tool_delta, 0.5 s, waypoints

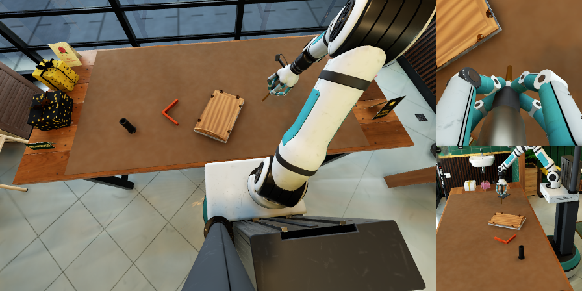R 290 661 587, -32 94 8, 91 33 -27, 20, tips 0 -21 143, 17 -6 141, 10 12 140, -10 13 141, -19 -7 142. Base. Camera 836, 0 92 38, 100 0 0

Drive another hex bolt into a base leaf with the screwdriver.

R468393539475491451485t499519488i477507484m489482485r511483487l526505482 B500500500
